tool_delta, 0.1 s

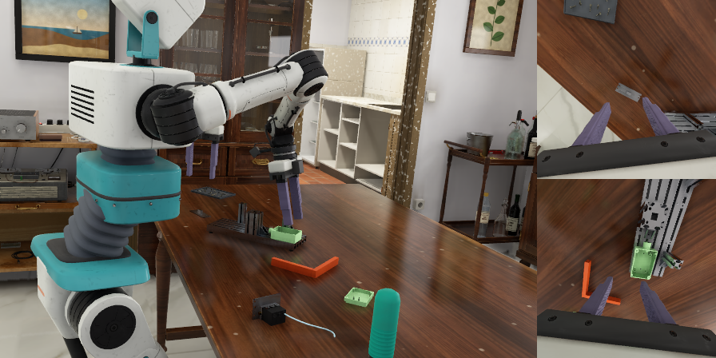R 99 430 1498, 21 97 -9, 43 -1 90, 60. L -197 394 1827, 0 100 0, 96 0 -28, 70. Base. Camera 1292, 2 21 98, 100 -7 0

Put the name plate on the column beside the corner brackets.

R466463503501503500500 L499500509500500531496 B500500500
